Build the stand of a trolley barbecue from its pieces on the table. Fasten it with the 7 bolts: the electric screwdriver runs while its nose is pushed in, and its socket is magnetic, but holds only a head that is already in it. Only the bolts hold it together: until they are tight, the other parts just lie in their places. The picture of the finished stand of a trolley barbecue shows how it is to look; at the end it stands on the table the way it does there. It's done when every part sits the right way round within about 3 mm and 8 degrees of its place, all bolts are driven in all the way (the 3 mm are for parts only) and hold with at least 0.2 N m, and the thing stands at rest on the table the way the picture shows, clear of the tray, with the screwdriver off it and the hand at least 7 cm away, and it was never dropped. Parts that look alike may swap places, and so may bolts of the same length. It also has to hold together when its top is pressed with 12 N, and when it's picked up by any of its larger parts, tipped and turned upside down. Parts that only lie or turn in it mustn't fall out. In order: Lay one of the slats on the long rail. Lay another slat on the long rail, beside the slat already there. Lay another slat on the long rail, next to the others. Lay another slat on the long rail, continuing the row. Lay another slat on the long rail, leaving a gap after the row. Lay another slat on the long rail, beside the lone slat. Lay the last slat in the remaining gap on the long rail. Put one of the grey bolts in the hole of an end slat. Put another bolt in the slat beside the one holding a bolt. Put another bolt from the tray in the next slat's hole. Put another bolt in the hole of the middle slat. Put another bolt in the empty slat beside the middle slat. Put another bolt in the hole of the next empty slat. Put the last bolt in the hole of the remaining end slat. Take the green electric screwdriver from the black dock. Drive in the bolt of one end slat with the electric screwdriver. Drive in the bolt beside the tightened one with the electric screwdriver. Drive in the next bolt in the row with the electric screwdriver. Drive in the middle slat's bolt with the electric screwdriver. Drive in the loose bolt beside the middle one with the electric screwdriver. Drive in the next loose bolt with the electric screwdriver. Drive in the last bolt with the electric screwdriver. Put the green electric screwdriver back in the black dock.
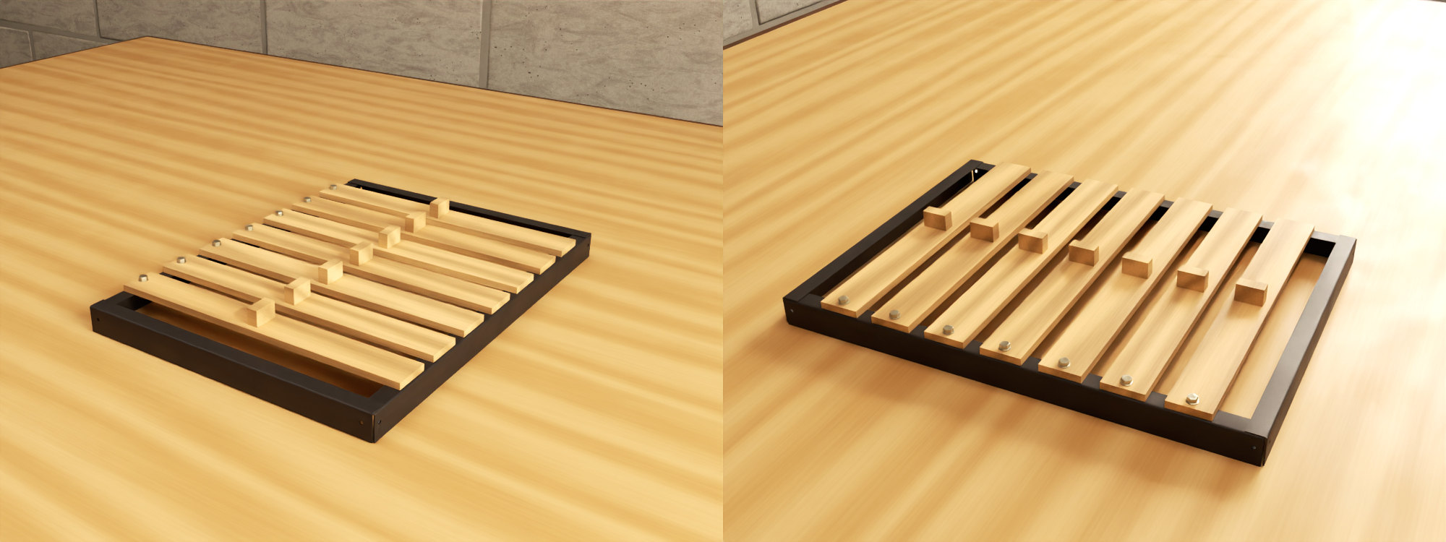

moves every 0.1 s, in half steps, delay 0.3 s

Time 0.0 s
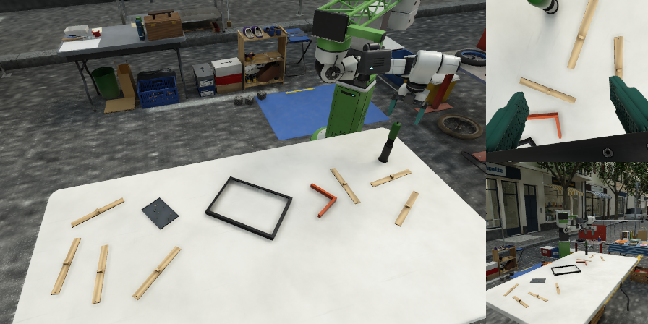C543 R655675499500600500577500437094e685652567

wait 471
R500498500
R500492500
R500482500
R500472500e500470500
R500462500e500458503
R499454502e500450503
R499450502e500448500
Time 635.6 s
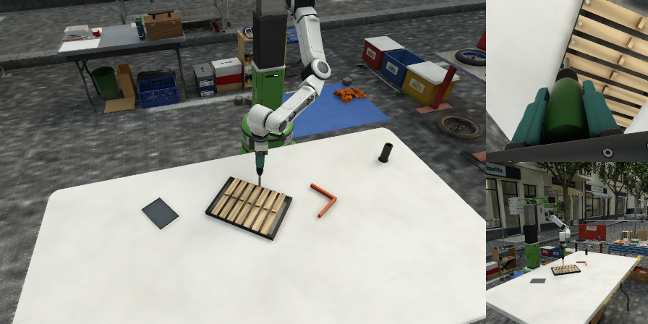C543 R511714479500600501507501400037e569643536

hold
hold
R499510502
hold
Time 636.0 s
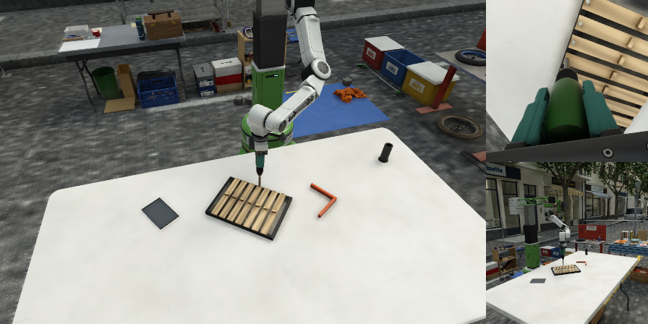C543 R511714479500600500507500400037e570643536

R500510503
hold
hold
R500510500
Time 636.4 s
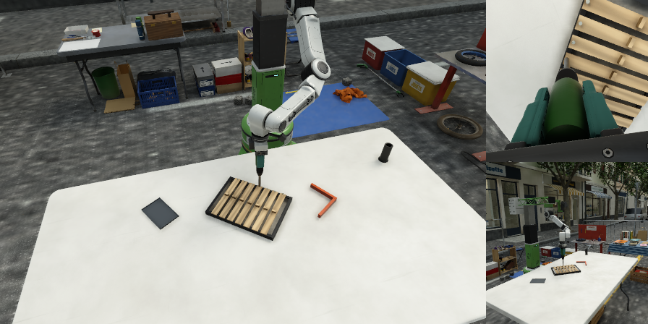C543 R511714479500600500507500400037e569643536

hold
R500510503
R500510503
hold
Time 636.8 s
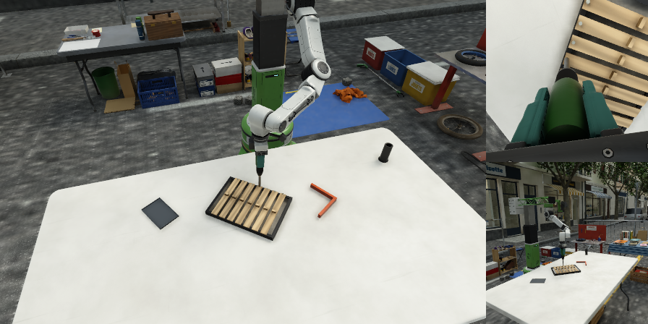C543 R511714479500600500507500400037e569643536

hold
hold
R499510502
hold
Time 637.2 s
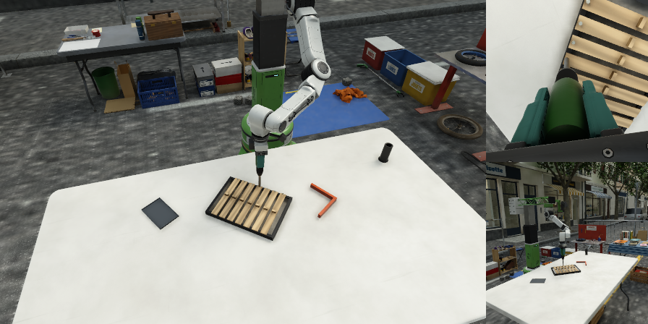C543 R511714479500600500507500400037e570643536

hold
R502510501
hold
hold
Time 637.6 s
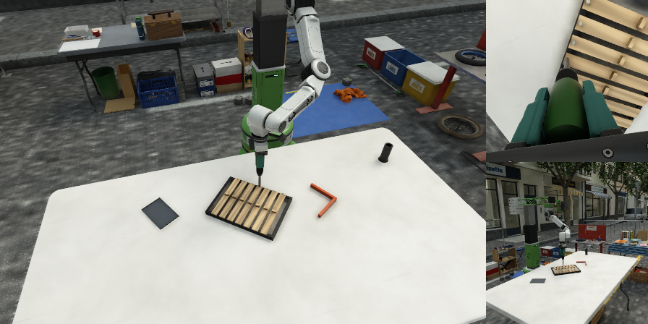C543 R511715479500600500507500400037e569643536

hold
R500510503
hold
hold
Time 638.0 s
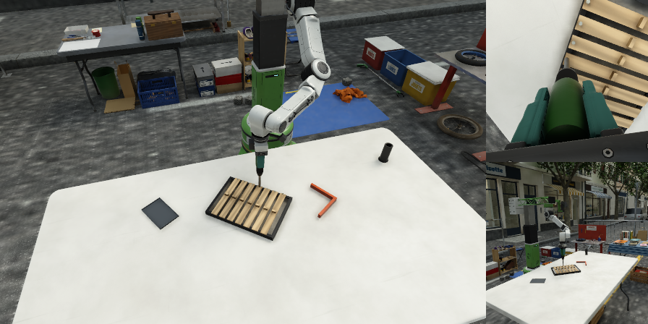C543 R511715479500600500507500400037e569643536

R499510502
hold
hold
hold
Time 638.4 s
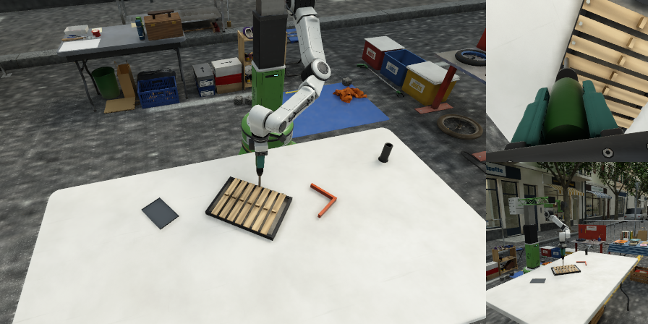C543 R511715479500600500507500400036e570643536

R500512503500500500500
hold
hold
hold
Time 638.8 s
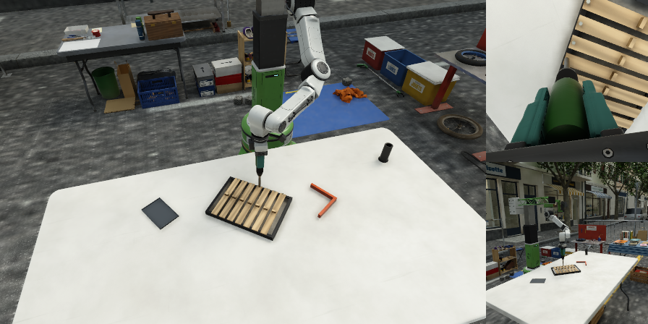C543 R511715479500600500507500400037e569643536

hold
hold
hold
hold
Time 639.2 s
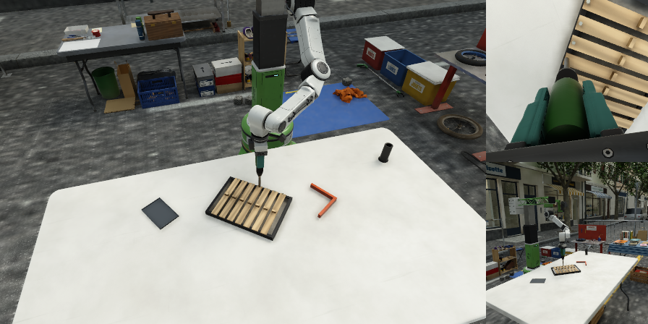C543 R510715479500600500507500400037e569643536

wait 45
R503508503500500503500
R509502502499500507500
R517498501498500514500
R529500503499500523500
R539504504497500529500e566530537
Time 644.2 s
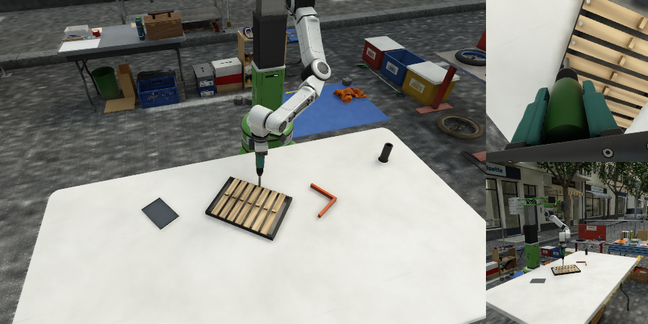C543 R511715479500600500507500400037e570644536

R545508506497500532500
R546510504497500534500
R546514504497500534500
R541516503497500532500
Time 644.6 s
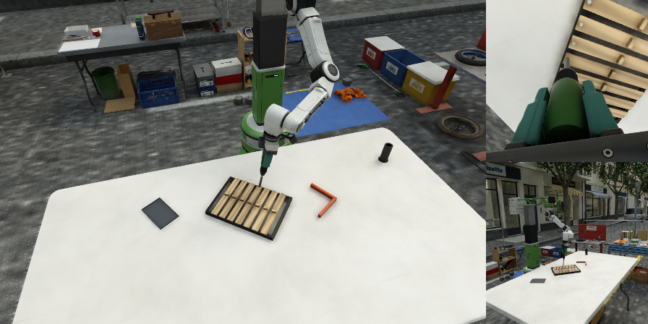C543 R517714480481598499507500400037e580648542

R536516504498500527500
R529512503498500522500
R519504503498500514500
R508494499
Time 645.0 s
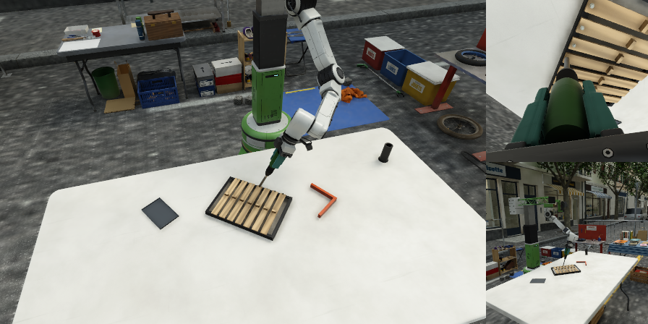C543 R527717480457590497507500400037e591657553

R495478496501500493500
R485466493501500483500
R478462492502500476500
R473464488503500468500
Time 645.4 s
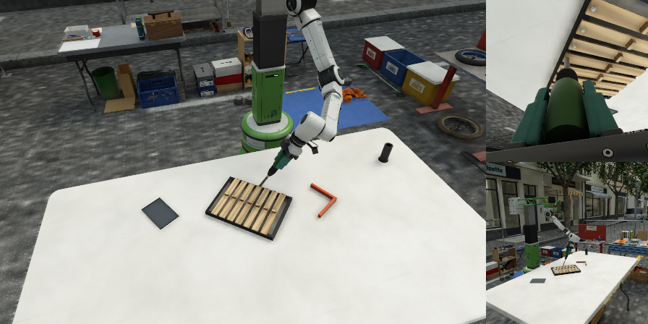C543 R530718480450587496507500400037e593660558

R469468487503500466500
R467476486504500464500
R470484486503500466500
R473490488503500468500
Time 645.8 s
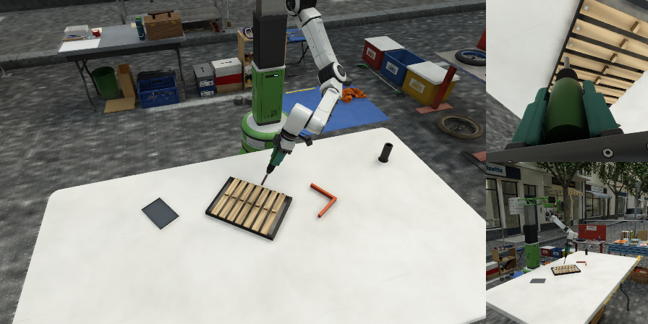C543 R525710478469595498507500400037e591653550

R479494491500500474500
R484498494500500482500
R491500495500500490500
R496502499501500496500
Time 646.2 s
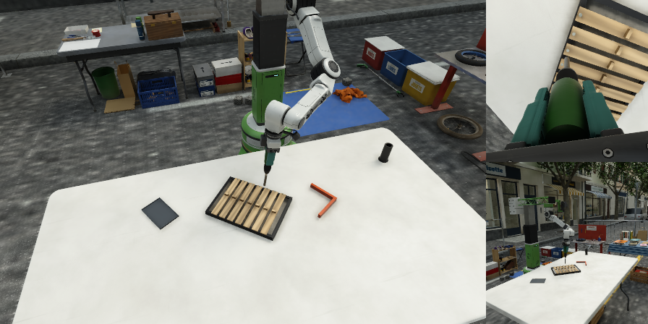C543 R519708476492600500507501400037e580643538

R498502499500500497500e495492493
R500500500
hold
hold
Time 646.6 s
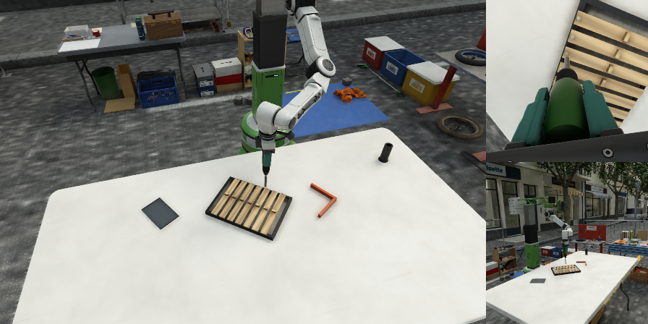C543 R517709475500600500507500400037e574640535

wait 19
R502498501
R504502501
R507504501
R507504501
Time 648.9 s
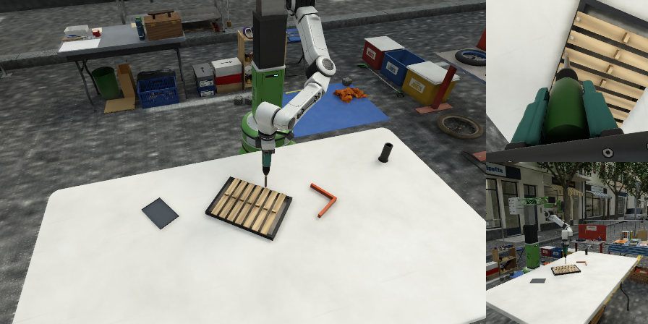C543 R517709475500600500507500400037e574640534

R504504501
R503504500
R503504500
R502502501
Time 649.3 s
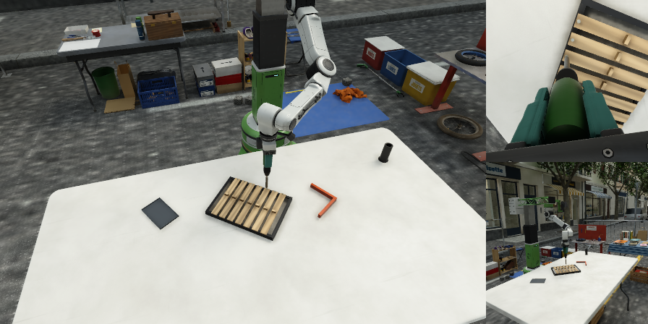C543 R518710475500600500507500400037e574640535

R502500501
R500500500
R500500500
R499500502
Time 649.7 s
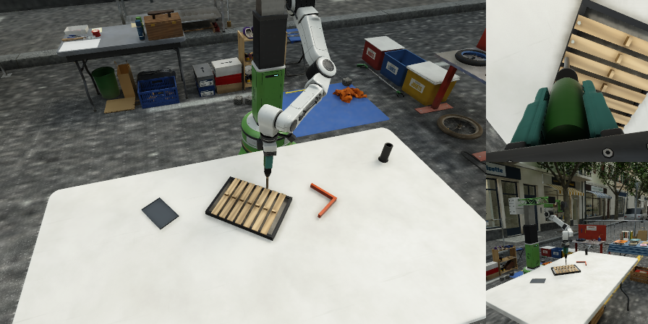C543 R519712475500600500507500400037e574641535

R499500502
R499502502
R502502501
R502500501
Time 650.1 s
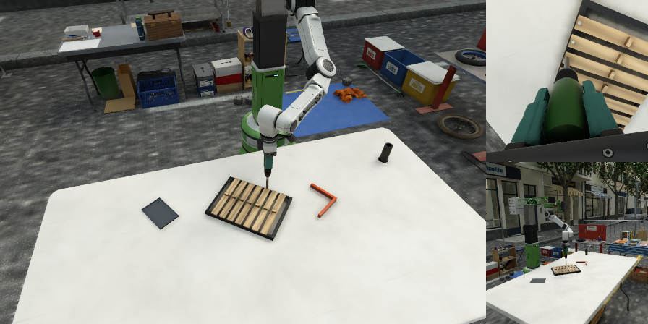C543 R519712475500600500507500400037e574641535

R502504501
R499506502
R499510502
R499510502
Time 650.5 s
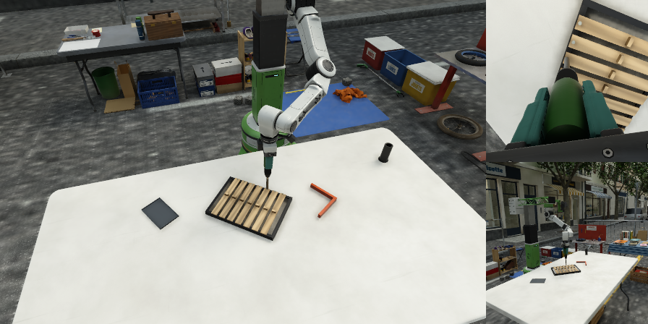C543 R519713475500600500507500400037e574641536

R500512500
R500512500
hold
R500510503
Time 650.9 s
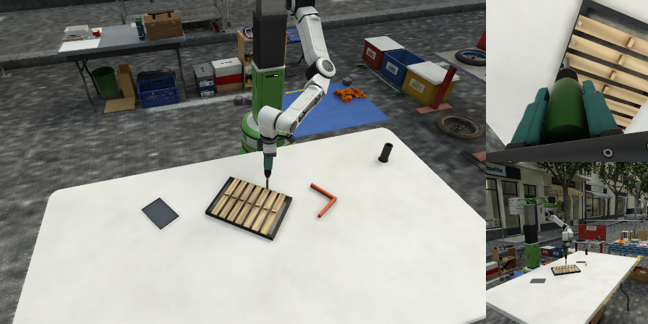C543 R519713475500600500507500400037e574642536

hold
R500510503
hold
hold
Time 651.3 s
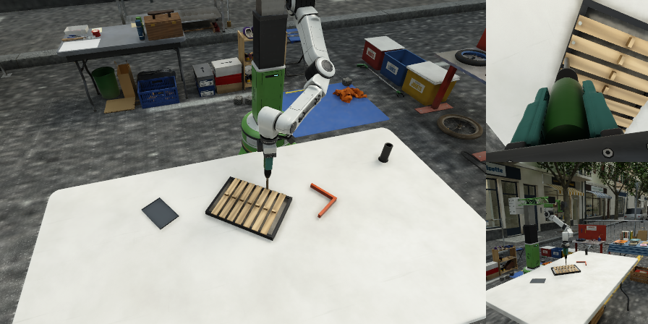C543 R519714475500600500507500400037e573642536

R499510502
hold
hold
R502510501
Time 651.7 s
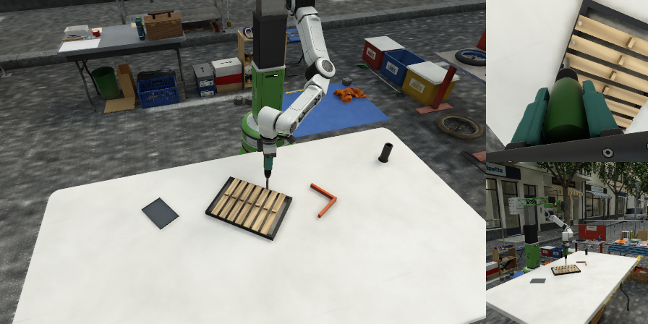C543 R519714475500600500507500400037e574642536

hold
hold
hold
R499510502
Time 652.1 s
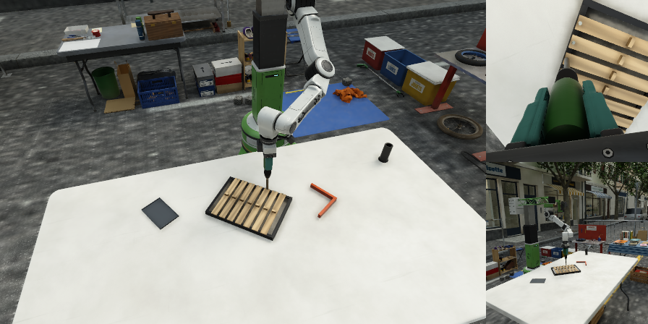C543 R519714475500600500507500400037e573642536

hold
hold
R500510500
hold
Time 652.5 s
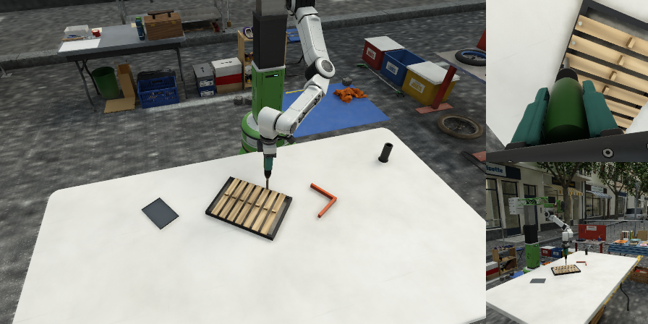C543 R519714475500600500507500400037e573642536

hold
R499510502
hold
hold
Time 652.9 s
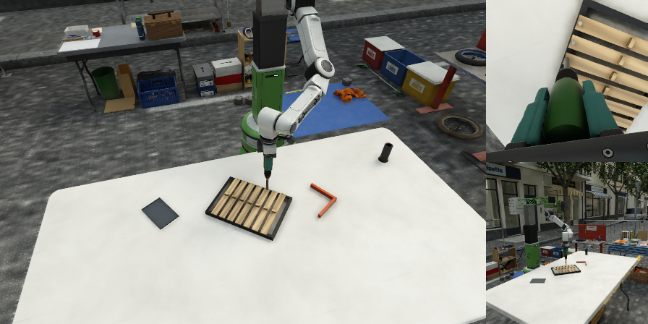C543 R519714475500600500507500400037e573642535

hold
hold
hold
R500510503
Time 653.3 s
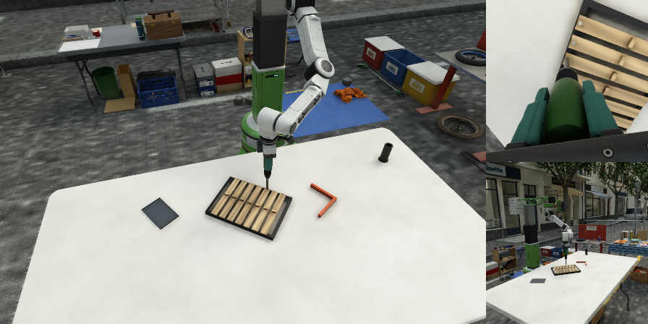C543 R519715475501600500507500400037e573642535

hold
hold
hold
hold
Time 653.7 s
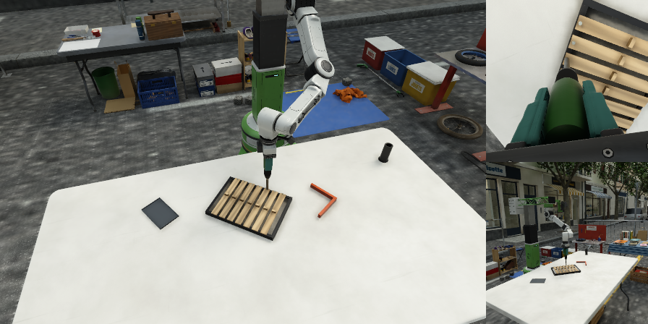C543 R519715475501600500507500400037e573642536

R500510503
hold
hold
hold
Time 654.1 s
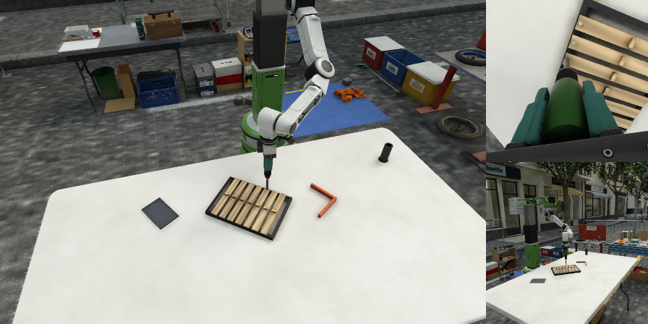C543 R519715475500600500507500400037e573642536

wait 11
R506506502501500506500
R514500502500500513500
R526498503499500520500
R533502504498500527500
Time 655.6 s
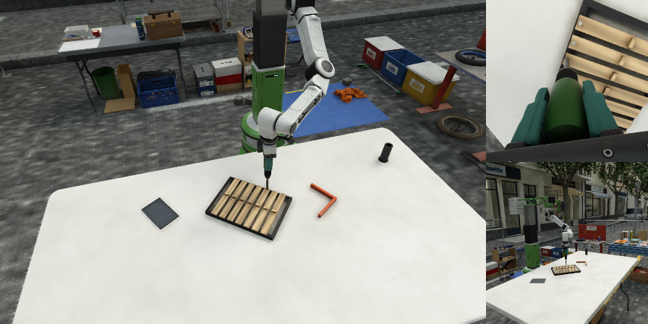C543 R519715475500600500507500400037e573642536

R539506504497500532500
R541508503499500533500
R543512505497500534500
R543516505497500534500
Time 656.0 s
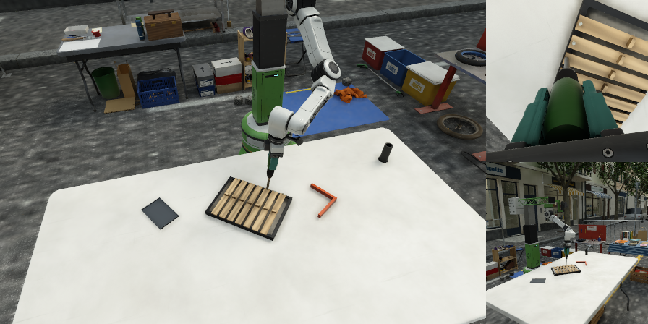C543 R523714475490599499507500400037e582646541

R537516505497500532500
R530514504497500526500
R520508504497500519500
R510500503500500510500
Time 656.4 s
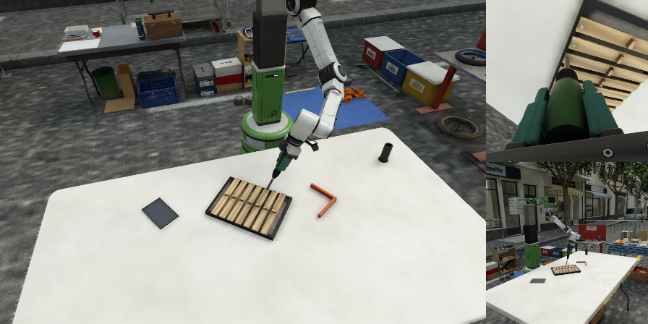C543 R533716476462593498507500400037e592654551

R498484499501500498500e508488494
R491470495502500488500
R482462490502500478500
R476462488503500471500
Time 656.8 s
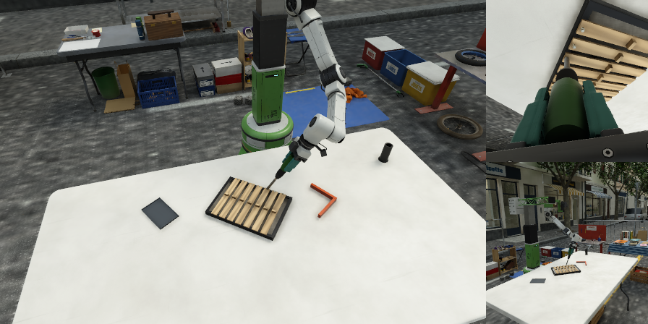C543 R538718477450586496508500400037e594659557

R472464487503502466500
R472470487502500463500
R471480489503500466500
R472488487503500468500
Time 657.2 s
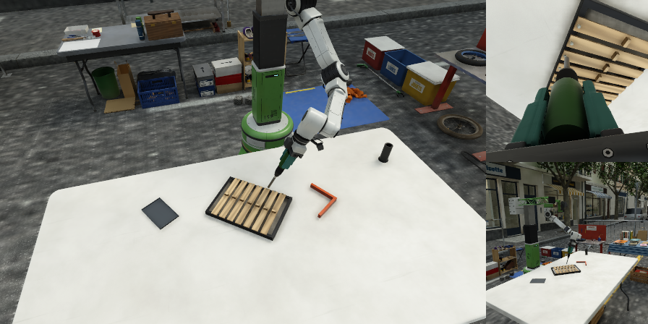C543 R534712475463593497508500400037e594652550

R476494488502500473500
R481498492501500477500
R490502497500500484500
R493502499
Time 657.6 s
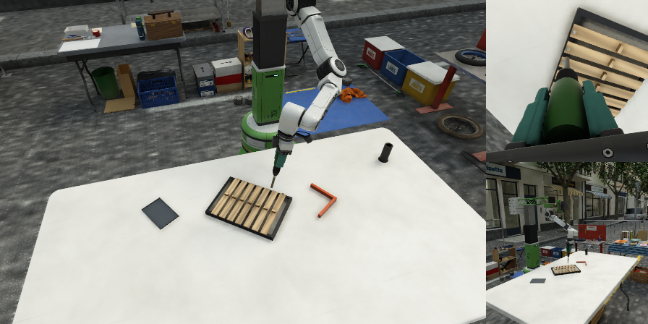C543 R529708472487599500507500400037e585642539

R497502500
R499502502500500500500
hold
hold
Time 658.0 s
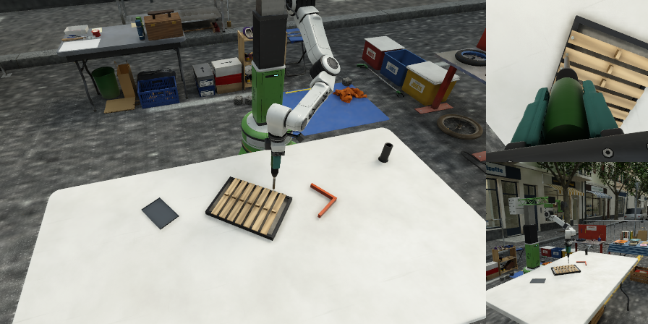C543 R526708471500600500507500400037e578639535

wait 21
R503500500
R506502499
R507504498
R507504498
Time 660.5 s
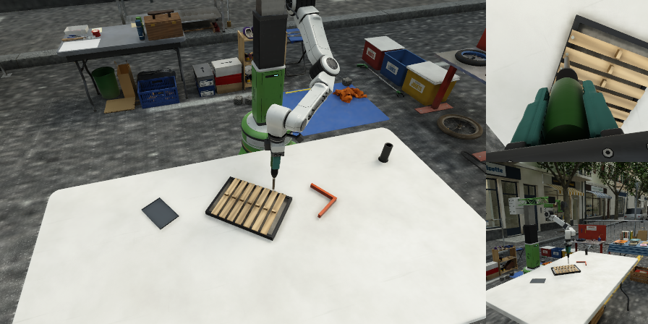C543 R526709471500600500507500400037e578639535

R506504499
R503502500
R502502501
R499502502
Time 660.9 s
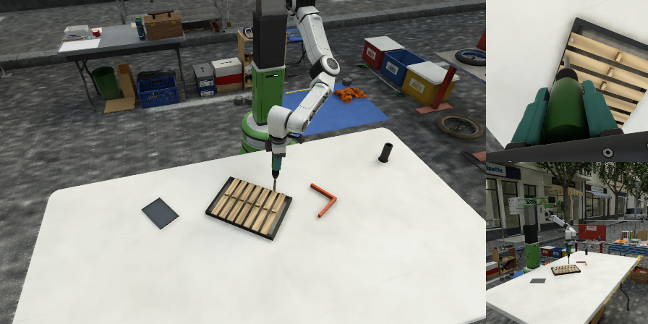C543 R527710471500600500507500400037e578640535

R499502502
R500502500
hold
R500500500
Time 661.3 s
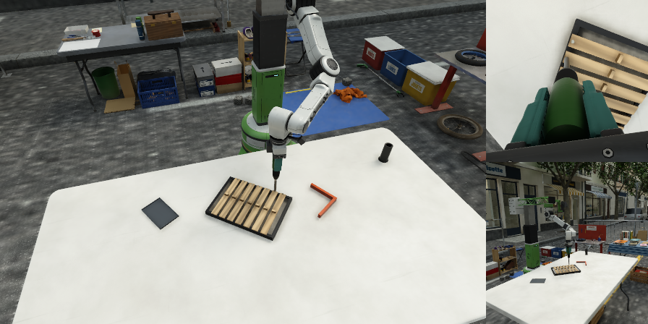C543 R527712471500600500507500400037e578640536

hold
R499498502
R500500503500500500500
R502502501
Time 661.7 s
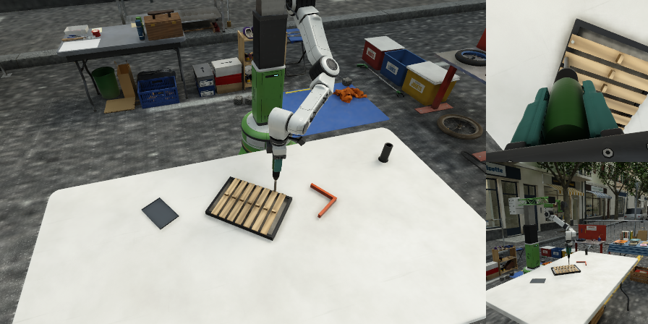C543 R527713471500600500507500400037e577640536

R502506501
R500508500
R500510500
R500512500
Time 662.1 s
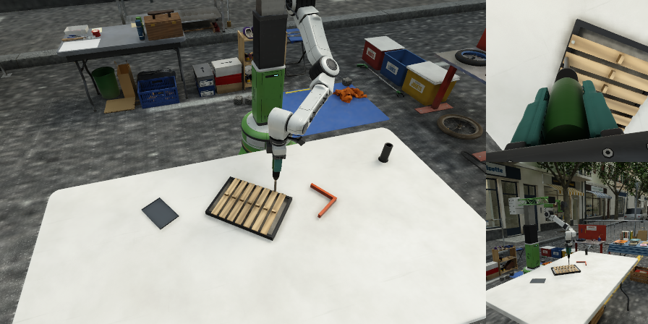C543 R527713471500600500507500400037e577640536

R500512500
R499512502
R500512503
hold
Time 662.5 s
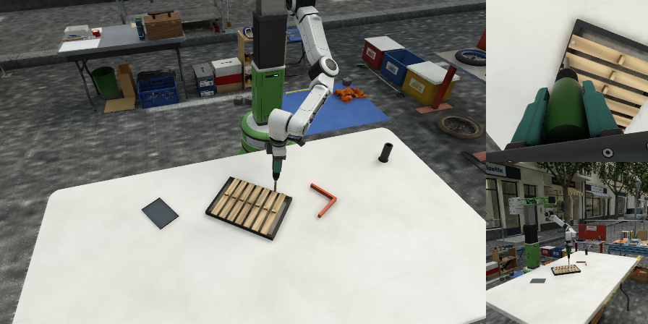C543 R528714471500600500507500400037e577641536

hold
hold
R502512501
hold
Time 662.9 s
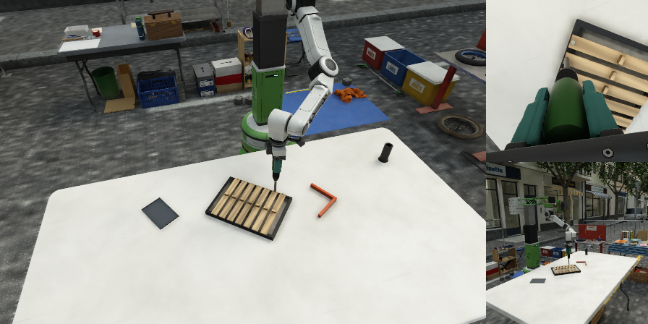C543 R527714471500600500507500400037e577641536

hold
hold
hold
hold
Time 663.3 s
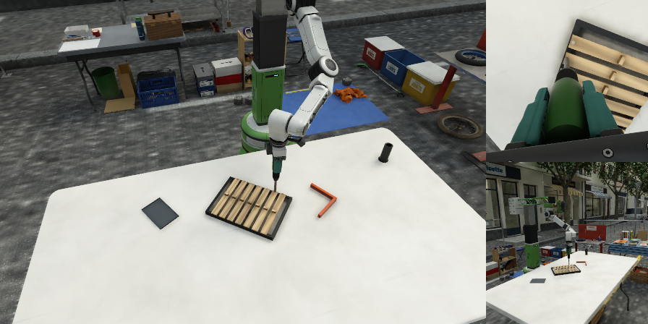C543 R528714471500600500507500400037e577641536

hold
R500512503
hold
hold
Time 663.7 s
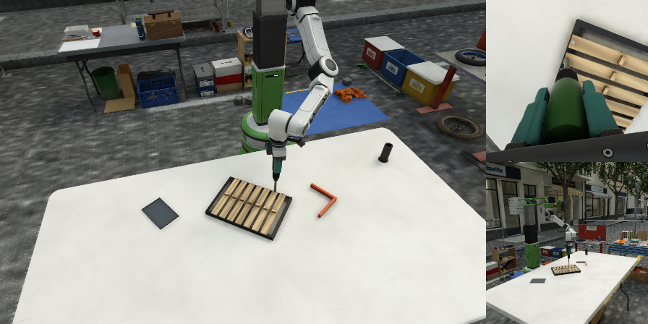C543 R528714471500600500507500400037e577641536

hold
hold
hold
hold
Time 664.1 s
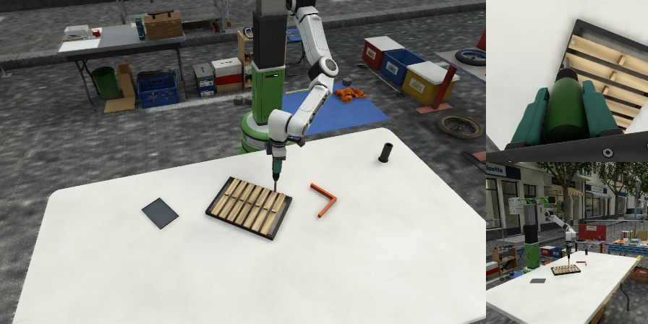C543 R527714471500600500507500400037e577641536

hold
hold
hold
R500510500
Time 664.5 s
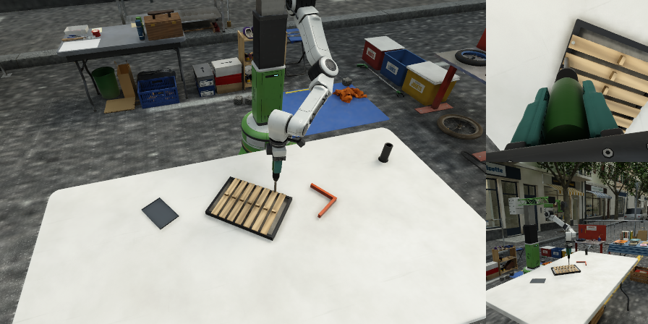C543 R527714471500600500507500400037e577641536

hold
hold
R502510501
hold
